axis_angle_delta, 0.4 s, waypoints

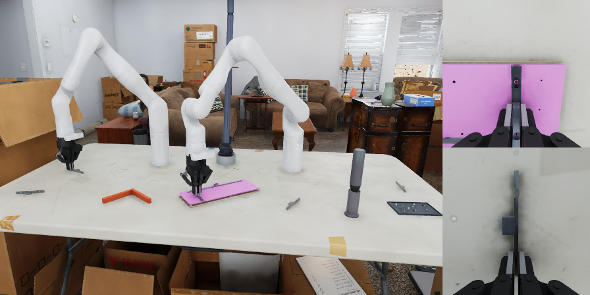R 223 -730 27, 0 0 -100, 93 -37 0, 3. L 459 -56 47, 0 0 -100, 60 -80 0, 6. Camera 1583 190 542, -95 -13 -28, -13 99 0

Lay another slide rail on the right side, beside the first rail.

right position: 0.0 0.0 0.0; gripper: 0.0
left position: -0.1 0.0 -0.1; rotation: 0.79 0.49 -0.38 0.1; gripper: 2.1
